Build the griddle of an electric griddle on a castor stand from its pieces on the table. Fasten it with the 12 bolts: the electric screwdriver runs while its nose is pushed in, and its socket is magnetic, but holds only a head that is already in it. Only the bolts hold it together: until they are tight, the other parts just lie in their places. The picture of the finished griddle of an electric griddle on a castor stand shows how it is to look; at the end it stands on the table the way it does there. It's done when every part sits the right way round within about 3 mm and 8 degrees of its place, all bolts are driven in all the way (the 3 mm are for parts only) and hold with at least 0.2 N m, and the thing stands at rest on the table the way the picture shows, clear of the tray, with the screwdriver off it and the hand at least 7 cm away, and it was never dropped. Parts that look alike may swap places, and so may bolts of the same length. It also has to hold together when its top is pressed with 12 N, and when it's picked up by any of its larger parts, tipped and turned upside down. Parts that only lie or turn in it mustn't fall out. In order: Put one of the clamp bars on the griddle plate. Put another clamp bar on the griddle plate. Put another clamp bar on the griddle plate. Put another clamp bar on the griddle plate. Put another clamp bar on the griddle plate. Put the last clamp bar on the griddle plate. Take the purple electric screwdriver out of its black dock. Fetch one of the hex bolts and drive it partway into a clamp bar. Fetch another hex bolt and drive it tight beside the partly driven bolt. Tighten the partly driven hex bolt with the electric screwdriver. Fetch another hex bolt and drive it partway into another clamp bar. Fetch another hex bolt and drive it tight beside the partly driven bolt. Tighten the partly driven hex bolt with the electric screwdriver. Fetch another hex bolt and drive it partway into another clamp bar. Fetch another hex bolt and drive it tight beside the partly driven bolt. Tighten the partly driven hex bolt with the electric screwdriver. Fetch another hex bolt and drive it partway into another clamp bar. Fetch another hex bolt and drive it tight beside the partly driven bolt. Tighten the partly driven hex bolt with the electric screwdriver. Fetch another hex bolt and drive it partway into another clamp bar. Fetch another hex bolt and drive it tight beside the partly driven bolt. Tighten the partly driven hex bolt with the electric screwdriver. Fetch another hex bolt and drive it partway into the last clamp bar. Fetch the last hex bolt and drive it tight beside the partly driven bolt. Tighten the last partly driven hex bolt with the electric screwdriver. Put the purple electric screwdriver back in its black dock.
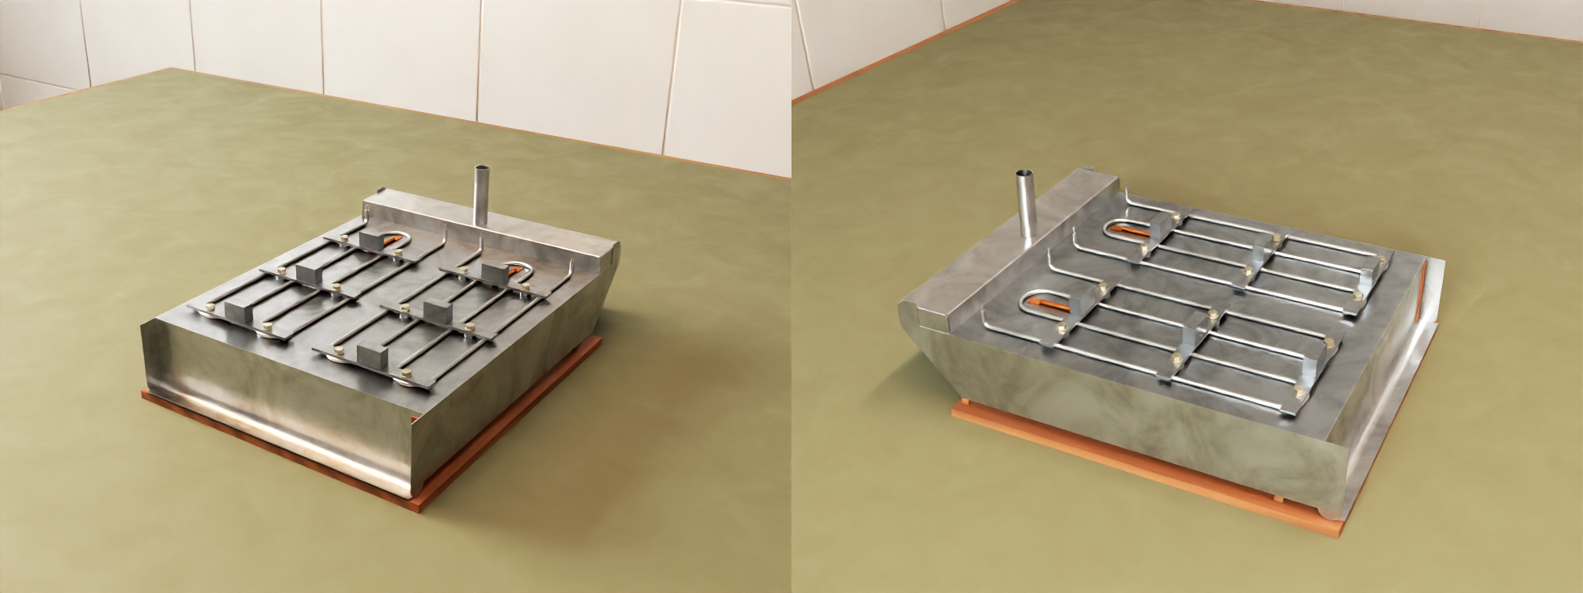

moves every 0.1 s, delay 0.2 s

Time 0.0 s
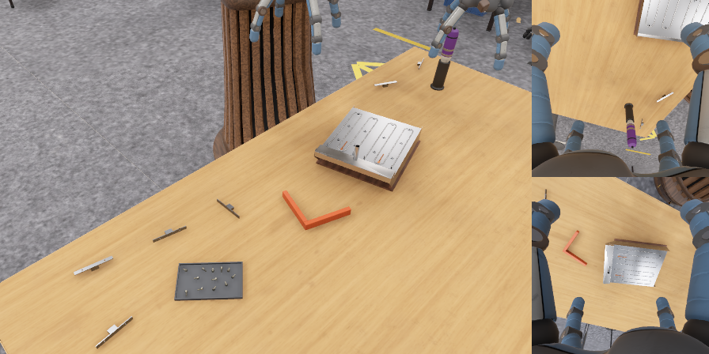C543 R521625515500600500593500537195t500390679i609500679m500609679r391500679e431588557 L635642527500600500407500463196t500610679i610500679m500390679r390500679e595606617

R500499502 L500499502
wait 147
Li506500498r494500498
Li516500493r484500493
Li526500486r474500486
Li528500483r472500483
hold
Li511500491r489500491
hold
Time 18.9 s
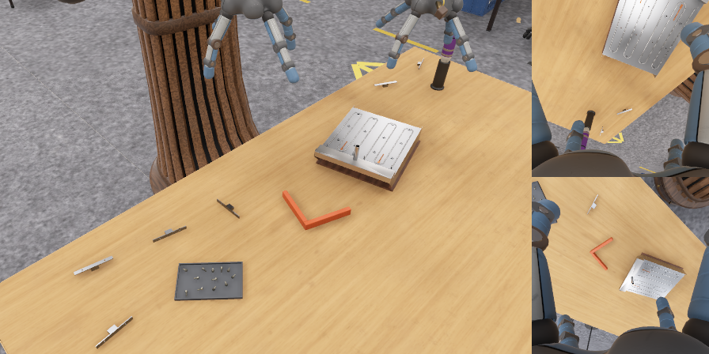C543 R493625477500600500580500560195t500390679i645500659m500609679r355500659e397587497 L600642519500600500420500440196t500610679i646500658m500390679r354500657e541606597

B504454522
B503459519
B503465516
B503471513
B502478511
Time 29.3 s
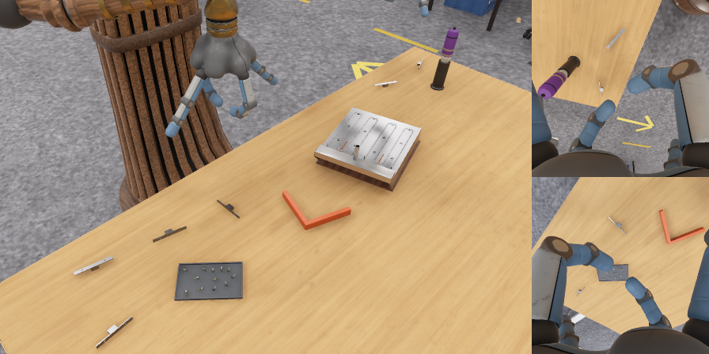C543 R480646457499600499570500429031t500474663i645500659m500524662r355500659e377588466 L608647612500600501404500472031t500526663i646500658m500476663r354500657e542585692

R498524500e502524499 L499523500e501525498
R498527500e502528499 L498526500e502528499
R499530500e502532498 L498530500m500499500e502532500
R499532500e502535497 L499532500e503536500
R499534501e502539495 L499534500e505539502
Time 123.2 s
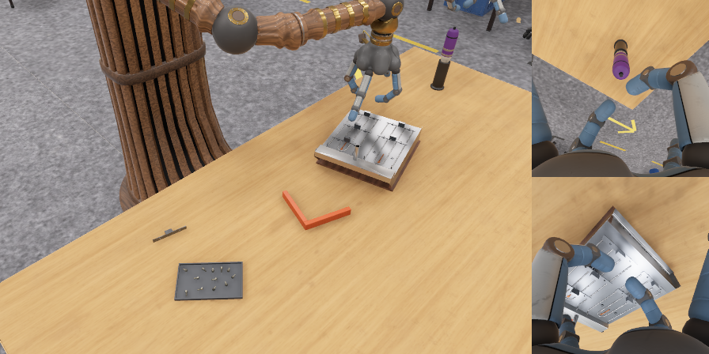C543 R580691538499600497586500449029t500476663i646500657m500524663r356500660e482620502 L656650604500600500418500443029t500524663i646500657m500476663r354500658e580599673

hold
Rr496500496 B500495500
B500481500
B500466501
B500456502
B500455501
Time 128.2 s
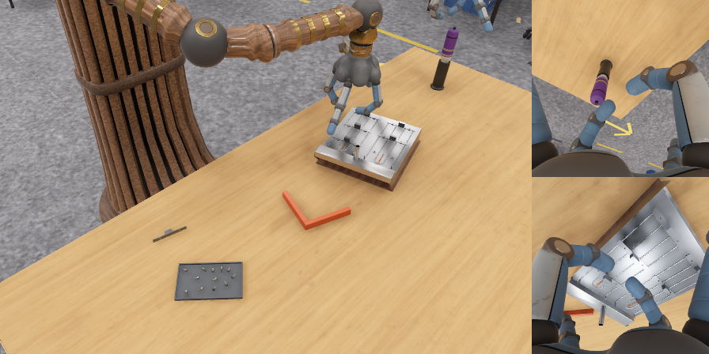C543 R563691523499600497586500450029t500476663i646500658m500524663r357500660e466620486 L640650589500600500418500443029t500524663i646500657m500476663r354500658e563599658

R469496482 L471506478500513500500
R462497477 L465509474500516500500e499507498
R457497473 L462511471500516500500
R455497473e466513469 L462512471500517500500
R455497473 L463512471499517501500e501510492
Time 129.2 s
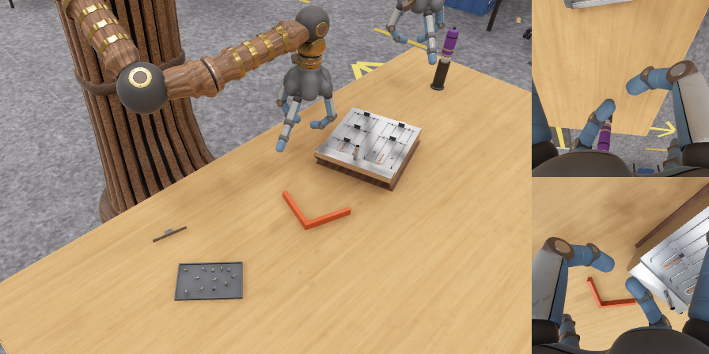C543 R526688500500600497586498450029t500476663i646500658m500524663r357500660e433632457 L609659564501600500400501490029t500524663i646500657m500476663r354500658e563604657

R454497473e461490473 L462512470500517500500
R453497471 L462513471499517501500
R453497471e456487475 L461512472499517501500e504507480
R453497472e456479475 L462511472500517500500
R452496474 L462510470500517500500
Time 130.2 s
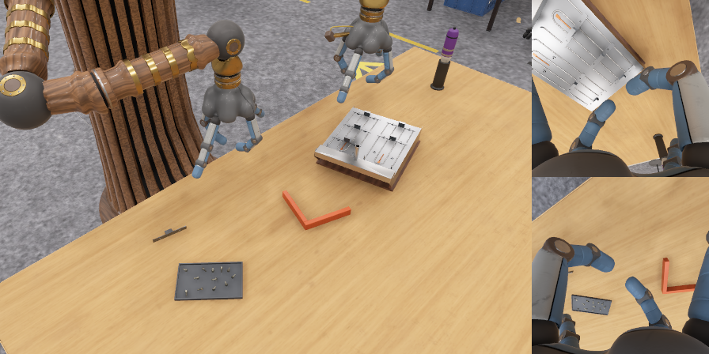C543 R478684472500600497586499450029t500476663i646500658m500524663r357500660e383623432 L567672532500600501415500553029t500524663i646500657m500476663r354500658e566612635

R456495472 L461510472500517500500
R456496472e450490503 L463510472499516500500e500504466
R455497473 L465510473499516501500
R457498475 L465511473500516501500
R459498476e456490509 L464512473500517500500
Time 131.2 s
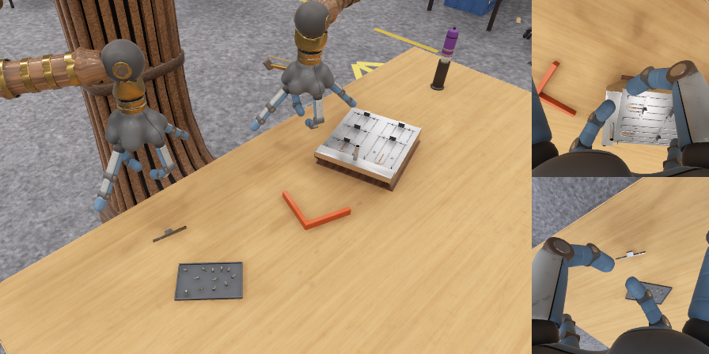C543 R430681443499600498586500450029t500476663i646500658m500524663r357500660e326613439 L526685501500600501466499594029t500524663i646500657m500476663r354500658e565616597

R458495475 L463510472500517500500
R461496478 L464509472499517501500
R465496481 L465510472499517501500
R473497485 L465511473499517500500
R482498490e490493506 L463511474499518500500
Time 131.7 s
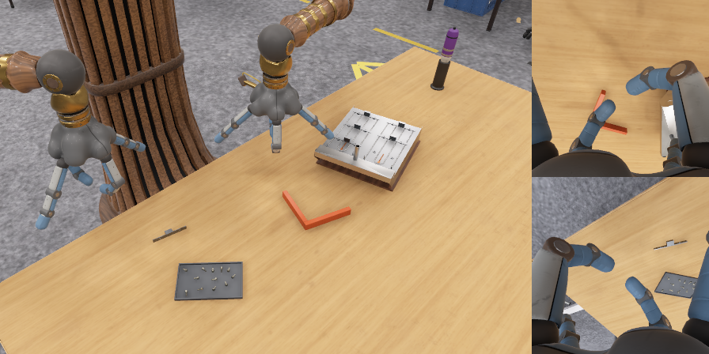C543 R406679429499600498586500450029t500476663i646500658m500524663r357500660e305607451 L506691484500600501498499600029t500524663i646500657m500476663r354500658e557617574

R491499495 L462511473499518500500
R497499499 L462511471499517500500
L462512471499517500500
L462512472499517501500
L464511473498516501500e470499468
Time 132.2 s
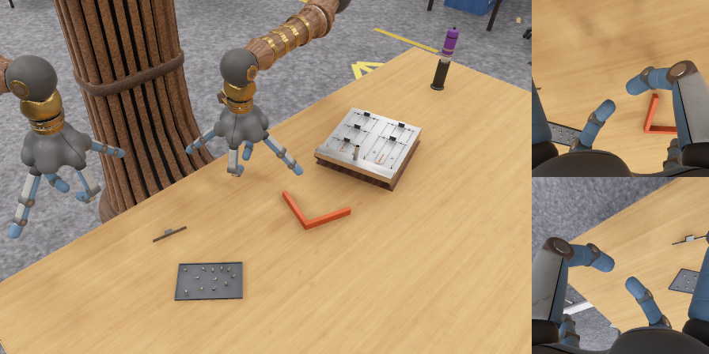C543 R397679424499600498586500450029t500476663i646500658m500524663r357500660e298604455 L485698468500600501531499595029t500524663i646500657m500476663r354500658e544619553

L467509473498515500500
L466508473499516500500
L464510472499517500500
L463510471498517500500e460497470
L463510472498517500500
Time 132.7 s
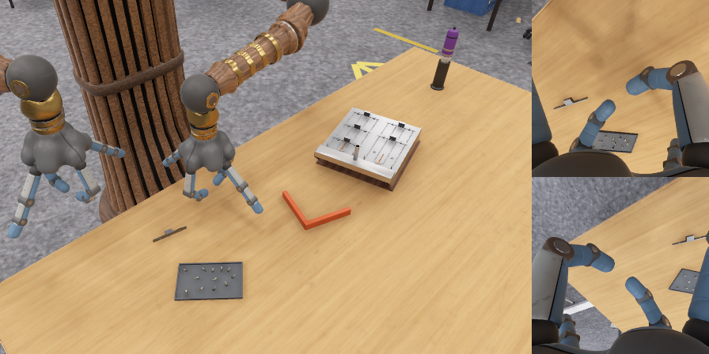C543 R397679424498600498586500450029t500476663i646500658m500524663r357500660e298604455 L465704453500600502560499580029t500524663i646500657m500476663r354500658e526618535

L464509473498516500500
L467508476499515500500
L475505482499511500500
L485503489498507500500e479497490
L494501495
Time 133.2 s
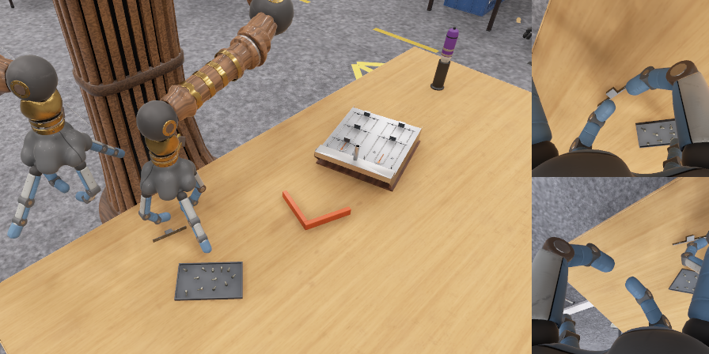C543 R397679424498600498586500450029t500476663i646500658m500524663r357500660e299604455 L445710437500600502582499557029t500524663i646500657m500476663r354500658e503617521

L499499499499501501500
hold
hold
hold
hold
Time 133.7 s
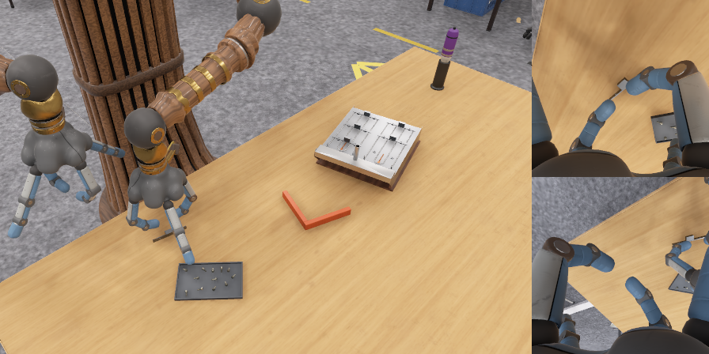C543 R397679424498600498586500450029t500476663i646500658m500524663r357500660e299604455 L441711434500600501586500552029t500524663i646500657m500476663r354500658e498617518

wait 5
Lt500502500m500498500
L500501502499500499500
L500504502
L499508502499500499500
L499511502498500499500
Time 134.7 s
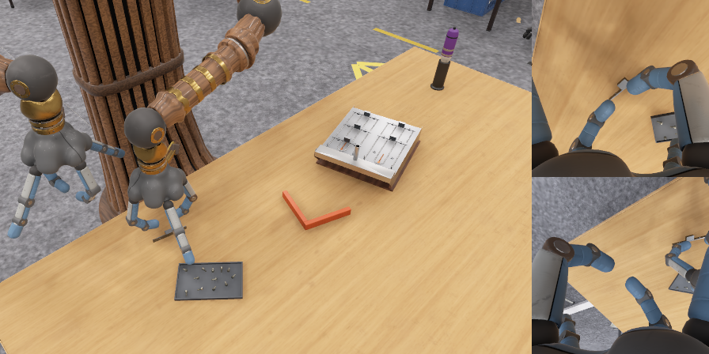C543 R397679424499600498586500450029t500476663i646500658m500524663r357500660e299604455 L441712434500600500586500552031t500526663i646500657m500475663r354500658e498617519

L499513502
L500513502
L502510500499500499500
L503506499
L502502498499500500500
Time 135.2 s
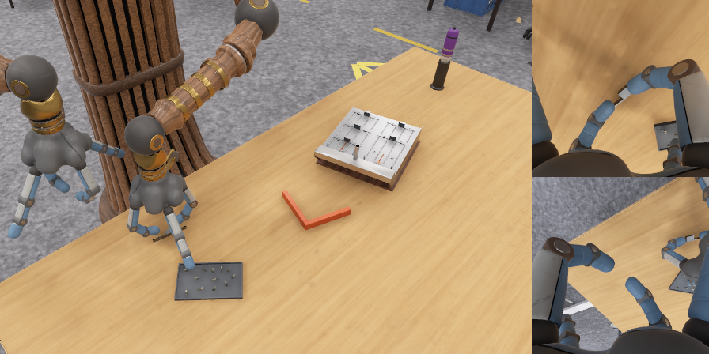C543 R397679424499600498586500450029t500476663i646500658m500524663r357500660e299604455 L440718434501600498586500552033t500526663i646500657m500474663r354500658e496620519

L502500497
L504498496
L504497496501500501500
L503496496
L503496497501500501500
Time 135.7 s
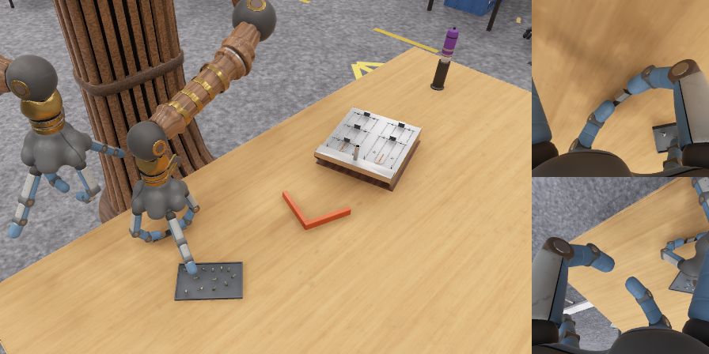C543 R397679424499600498586500450029t500476663i646500658m500524663r357500660e299604455 L442720432502600497586500552033t500526663i646500657m500474663r354500658e495621519

L502496498501500501500
L501496499
hold
L500498501500500500500
hold
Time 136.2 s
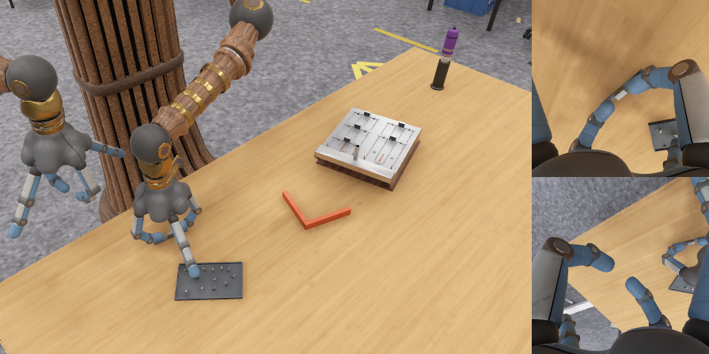C543 R397679424499600498586500450029t500476663i646500658m500524663r357500660e299604455 L443719430500600500586500552033t500526663i646500657m500474663r354500658e493620518

hold
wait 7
L501500502
hold
hold
Lt500497500m500503500
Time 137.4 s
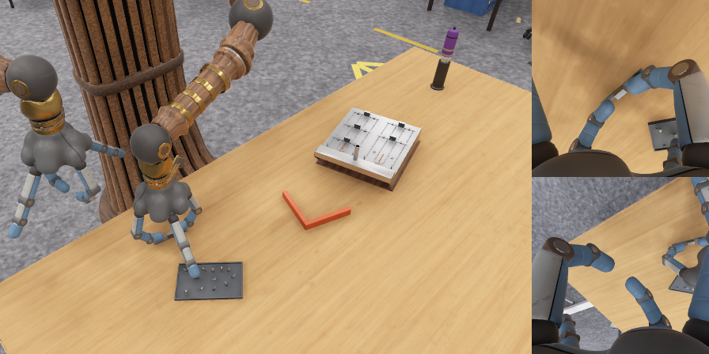C543 R397679424499600498586500450029t500476663i646500658m500524663r357500660e299604455 L443719430500600500586500552033t500526663i646500657m500474663r354500658e493620518

L500499502t500495500m500505500
Lt500495500m500505500
Lt500495500m500506500
Lt500495500m500506500
Lt500495500m500506500
Lt500495500m500506500
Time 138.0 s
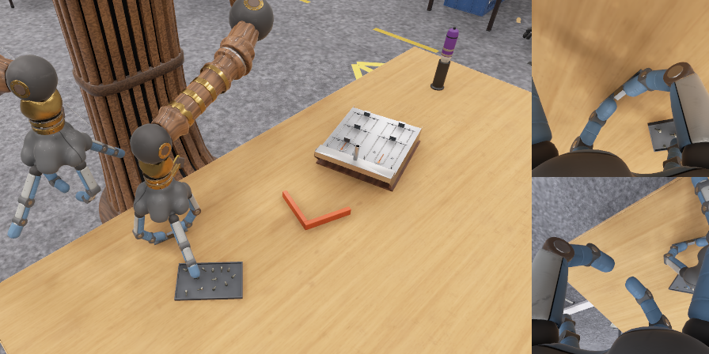C543 R397679424499600498586500450029t500476663i646500658m500524663r357500660e299604455 L443719430500600500586500552022t500520663i646500657m500479663r354500658e493620518

Lt500499500m500506500
Lt500498498i499500501m500503497r501500501
Lt500497497i494500505m500504495r505500504
Li493500506r507500506
Lt500496498i492500506m500505497r508500506
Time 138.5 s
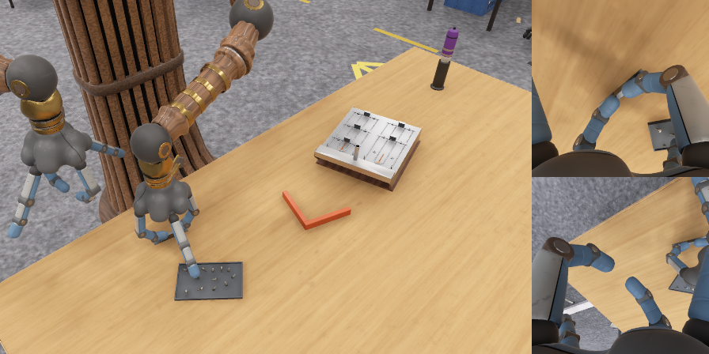C543 R397679424499600498586500450029t500476663i646500658m500524663r357500660e299604455 L443718430500600500586500552012t500517664i646500658m500485665r354500658e493620518

Li492500506m500505498r508500506
Li492500506r508500506
Li492500505r508500505
Li493500504r506500504
Li495500503r504500503
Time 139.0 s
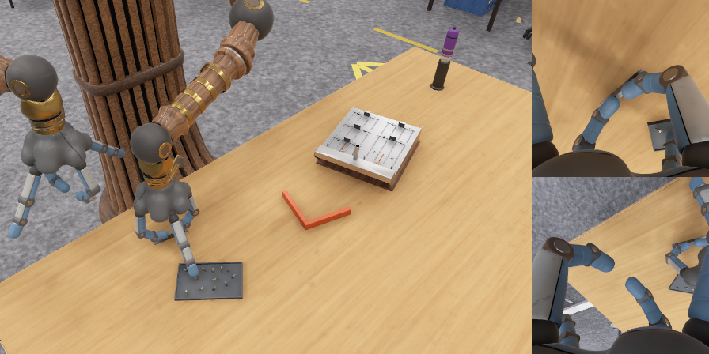C543 R397679424499600498586500450029t500476663i646500658m500524663r357500660e299604455 L443718430500600500586500552011t500516663i635500667m500485663r365500667e493620518

Li497500502r503500502
hold
Lr501500500
Lr501500500
hold
L500498501r501500501
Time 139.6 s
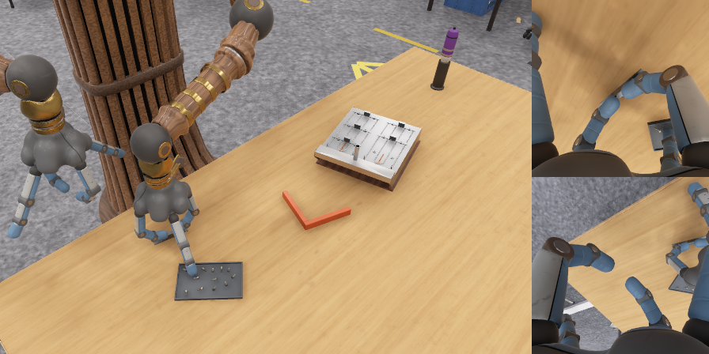C543 R397679424499600498586500450029t500476663i646500658m500524663r357500660e299604455 L443718430500600500586500552011t500516663i626500672m500485663r372500671e493620518

L501494502500499500500
L503490503500498500500e502493498
L508487505500497500500
L518486509500493500500
L529487515501488500500
L537487518501484500500
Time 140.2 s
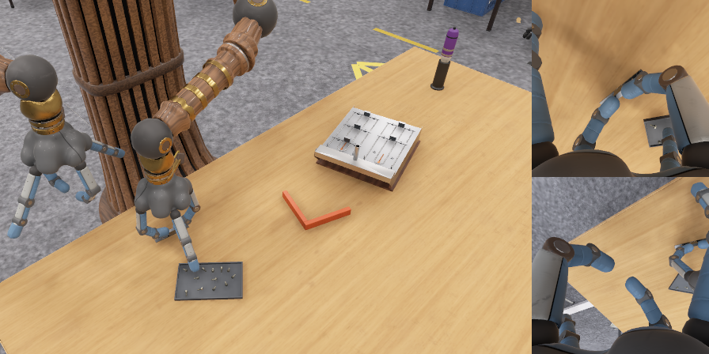C543 R397679424499600498586500450029t500476663i646500658m500524663r357500660e299604455 L445715430500600500584500554011t500515663i626500672m500485664r373500672e496617518

L542487521501482500500e538499518
L544486521500482500500
L545484521501482500500
L544481521501481500500e533495522
L544480521501481500500
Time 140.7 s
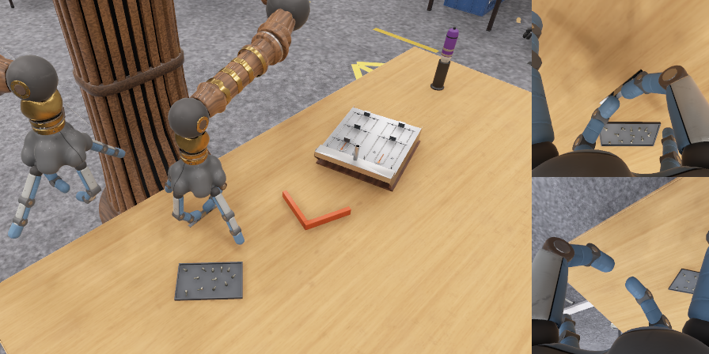C543 R397679424499600498586500450029t500476663i646500658m500524663r357500660e299604455 L465708439501600500565500576011t500515663i626500672m500485664r373500672e518617528

L545481521501482500500
L545482522501482500500e528495524
L544482521501482500500
L545482521501481500500
L544482521501481500500e522495525
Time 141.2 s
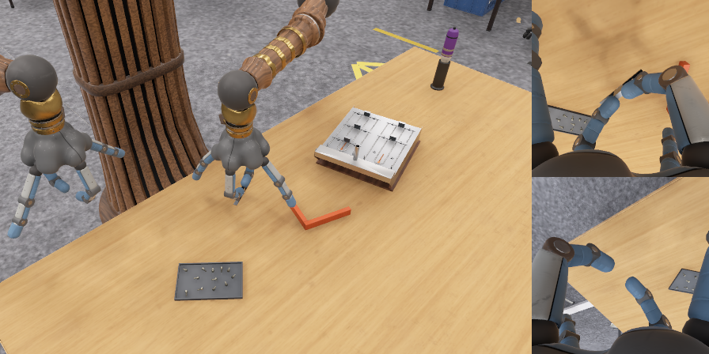C543 R397679424499600498586500450029t500476663i646500658m500524663r357500660e298604455 L490698450500600500534500594011t500515663i626500672m500485664r373500672e537615543

L545482522501482499500
L546482523501481499500
L548484523501480500500e520495527
L547486523501480500500
L545488522501481499500
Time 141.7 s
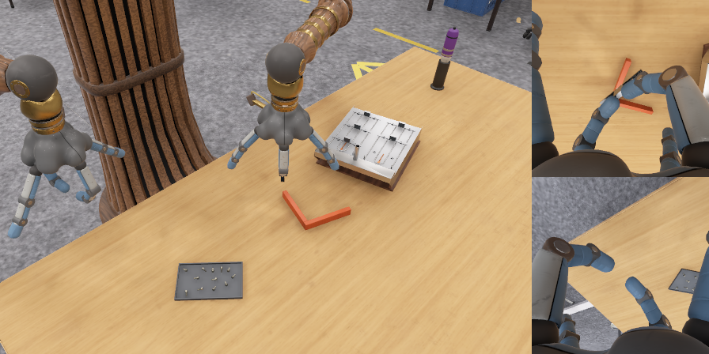C543 R397679424499600498586500450029t500476663i646500658m500524663r357500660e298604456 L515689462501600501498499600011t500515663i626500672m500485664r373500672e550613559

L544490522500482499500e512496524
L543493522500482499500
L543496522500482499500
L543499522501482500500e508501521
L544502521501481500500
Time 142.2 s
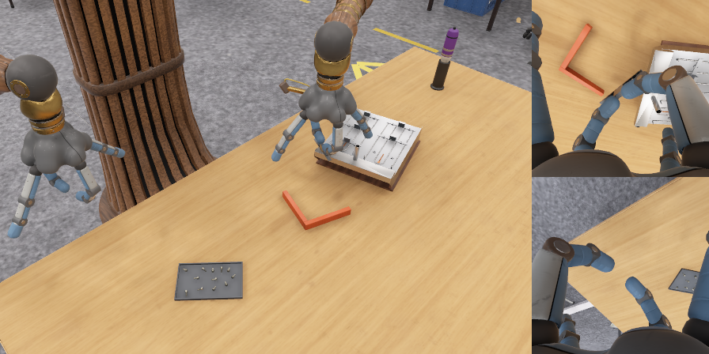C543 R397678424499600498586500450029t500476663i646500658m500524663r357500660e298604456 L540683473501600501462499593011t500515663i626500672m500485664r373500672e559611575

L544505520500481499500
L544509520500482499500e504503517
L543512520500482499500m500506496
L542516520500483499500
L538519519500484499500e500507511
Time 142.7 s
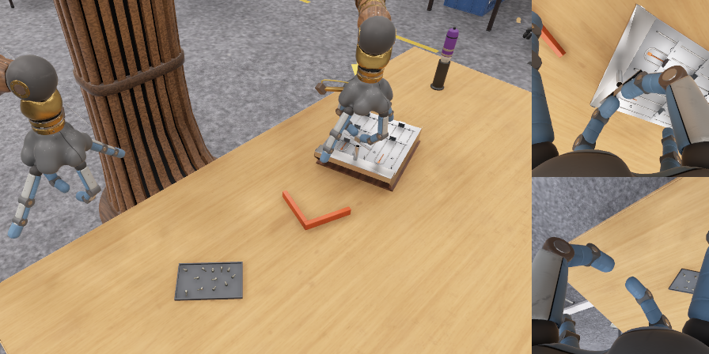C543 R397679424499600498586500450029t500476663i646500658m500524663r357500660e298604456 L564685484501600502432499574011t500515663i626500672m500485664r373500672e563613587

L531519516500487499500
L522517512500491499500
L513512507500495499500
L505507503500498499500
L501502502499499499500
